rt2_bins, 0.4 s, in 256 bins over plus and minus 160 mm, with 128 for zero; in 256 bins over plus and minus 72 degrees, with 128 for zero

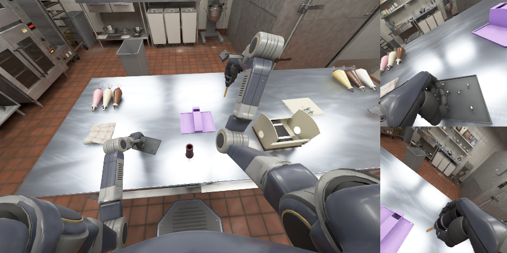R 620 -227 329, 14 0 -99, 99 0 14, 27, tips 15 28 123, 24 69 125, 6 71 125, -10 43 56, -21 42 51. L 490 240 -2, 0 -19 -98, -100 -8 2, 0, tips 19 -38 106, 19 -51 108, 7 -44 64, -10 -42 57, -22 -41 52. Base. Camera 108 -5 672, 59 -4 -80, -7 -100 0

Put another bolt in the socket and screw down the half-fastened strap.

0 128 128 128 128 128 128 222 128 128 128 128 128 128 128 128 128 128 128 128 128 128 128 128 128 128 128 128 128 255 128 132 129 127 124 130 128 128 128 128 128 128 128 128 128 128 128 128
